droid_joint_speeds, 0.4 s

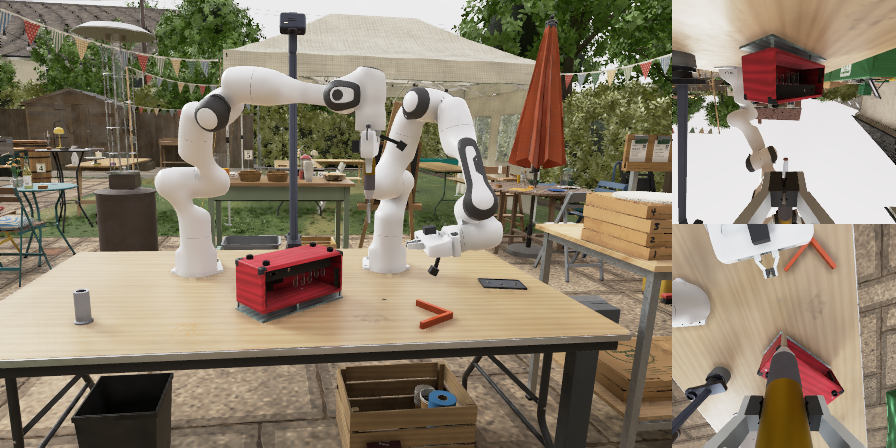R joints 18 28 54 79 -22 83 -3, 408 205 1179, 0 2 -100, 96 -29 -1, 34. L joints -47 16 19 143 54 90 22, 414 342 942, -8 -99 -14, 100 -8 -1, 2. Camera 1767 -81 1281, -97 14 -19, 13 99 2

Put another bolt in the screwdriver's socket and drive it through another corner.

[0.46, 0.37, -0.19, -0.52, -0.20, 0.13, 0.36, 0.70, 0.13, -0.10, 0.15, 0.19, 0.32, -0.02, -0.06, 0.94]
